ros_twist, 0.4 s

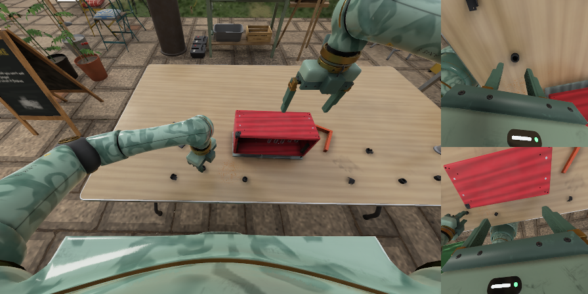R 465 -242 293, 0 0 -100, 0 -100 0, 110. L 404 63 55, 0 0 -100, 86 -52 0, 46. Base. Head 0 57. Camera 143 0 583, 54 0 -84, 0 -100 0

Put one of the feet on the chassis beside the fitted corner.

right_twist: {linear: {x: 0.000, y: 0.000, z: 0.000}, angular: {x: 0.00, y: 0.00, z: 0.00}}
right_gripper: {position: 0.110}
left_twist: {linear: {x: 0.001, y: 0.005, z: -0.014}, angular: {x: 0.00, y: 0.00, z: 0.00}}
left_gripper: {position: 0.039}
cmd_vel: {linear: {x: 0.000, y: 0.000}, angular: {z: 0.000}}
head: {pan: 0.00, tilt: 0.00}
